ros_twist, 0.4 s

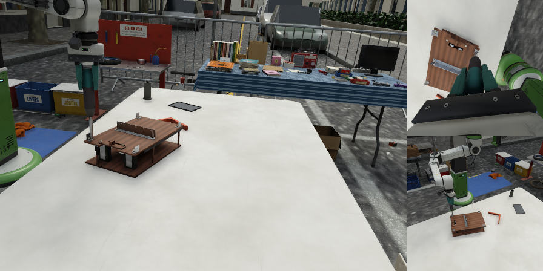R 597 -382 1016, 1 -1 -100, -95 -31 0, 32. Base. Camera 1051 -1332 1266, -9 93 -36, 99 13 7

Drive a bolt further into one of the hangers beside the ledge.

twist: {linear: {x: -0.001, y: 0.000, z: 0.016}, angular: {x: 0.01, y: 0.00, z: -0.03}}
gripper: {position: 0.000}
cmd_vel: {linear: {x: 0.000, y: 0.000}, angular: {z: 0.000}}
